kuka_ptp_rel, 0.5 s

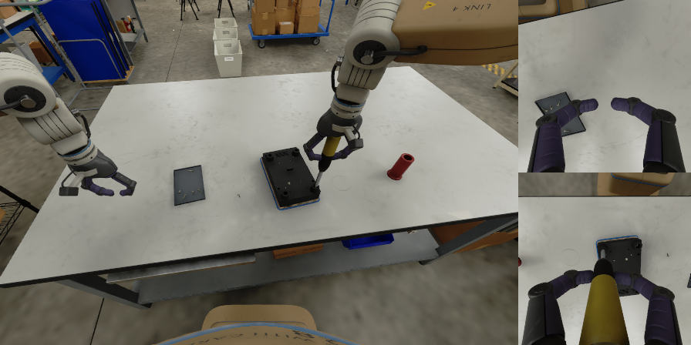R joints 115 10 -121 75 -68 29 60, 472 -167 179, 1 3 -100, -9 100 3, 23, tips 0 -21 129, 0 18 130. L joints 106 46 -117 94 -74 9 46, 411 372 107, 0 0 -100, 0 100 0, 17, tips 0 17 130, 0 -16 131. Torso joints 469. Base. Head 0 50. Camera 102 1 573, 64 0 -77, 0 -100 0

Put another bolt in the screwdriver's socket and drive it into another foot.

R: PTP_REL {A1 -0.88, A2 0.13, A3 -0.03, A4 0.15, A5 0.47, A6 -0.87, A7 0.18}
R: GRIP(8.2)
L: GRIP(16.5)
